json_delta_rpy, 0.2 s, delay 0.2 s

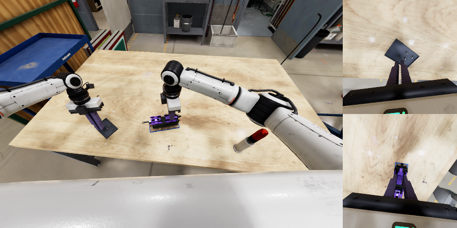R 461 -15 95, 3 1 -100, -99 -14 -4, 22. L 435 366 43, -27 -3 -96, 10 -100 1, 8. Base. Head -2 56. Camera 141 -3 583, 56 -2 -83, -4 -100 0

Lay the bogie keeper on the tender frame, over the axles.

{"right": {"position": {"x": 0.2, "y": -2.1, "z": 14.5}, "rotation": {"roll": 0.1, "pitch": -0.2, "yaw": -0.5}, "grip": 0.38}, "left": {"grip": 0.07}}
